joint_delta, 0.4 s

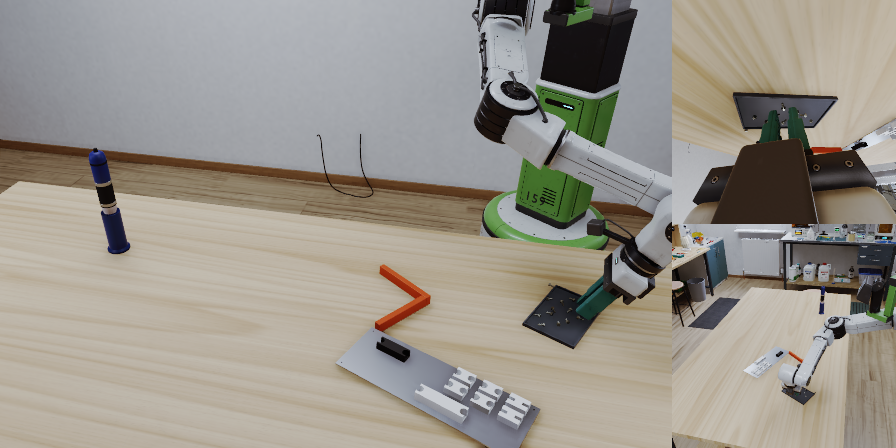R joints -31 76 -103 76 76 -100 -5, 642 461 36, 20 -39 -90, 90 44 0, 15. Torso joints 389. Base. Camera 1517 776 721, -56 -64 -53, -75 66 0

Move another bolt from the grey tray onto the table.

R511496496509494503500500
